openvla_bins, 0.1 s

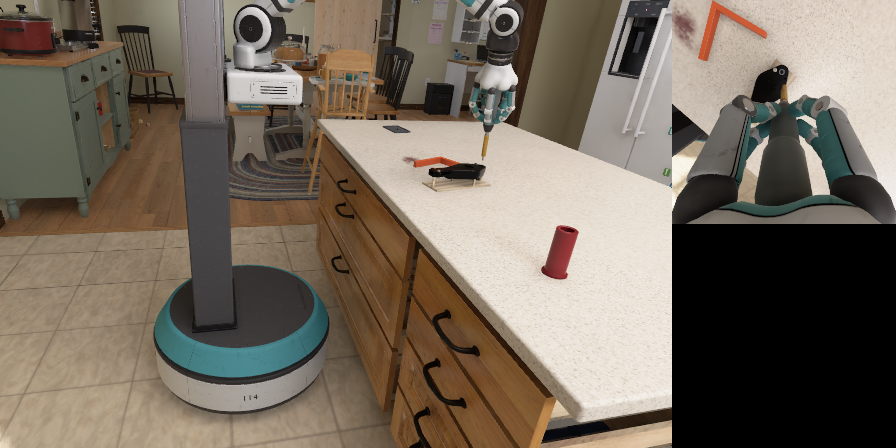R 421 -293 1225, 5 79 61, 18 60 -78, 23, tips 0 -20 146, 20 -6 145, 12 16 146, -11 16 145, -18 -6 145. Base. Camera 1184, 6 -91 -41

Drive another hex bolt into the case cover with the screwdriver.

128 128 128 128 128 128 14 128 128 128 128 128 128 128 128 128 128 128 128 128 128 128 128 128 128
